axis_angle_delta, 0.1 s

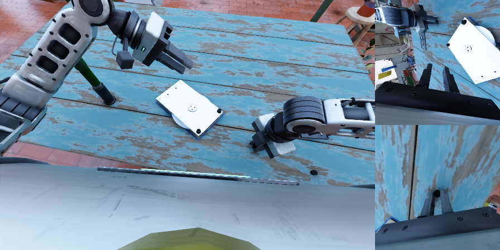R 258 -216 777, 0 0 -100, -94 -34 0, 15. L 403 35 964, 0 -79 -62, 26 60 -76, 27. Base. Head 4 64. Camera 102 4 1228, 44 3 -90, 7 -100 0

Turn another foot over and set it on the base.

right position: 0.0 0.0 0.0; gripper: 0.0
left position: 0.4 0.6 1.9; rotation: -0.34 0.77 0.53 22.6
base: 0.0 0.0 0.0
